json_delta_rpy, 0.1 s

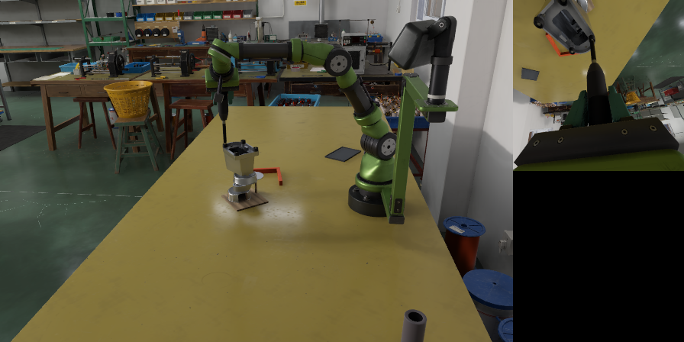R 486 15 357, 19 -65 -74, 96 28 1, 37. Camera 173 1244 648, 16 -91 -39, -99 -16 -4

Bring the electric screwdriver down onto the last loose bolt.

{"arm": {"position": {"x": 0.0, "y": -0.2, "z": -0.7}, "grip": 0.00}}
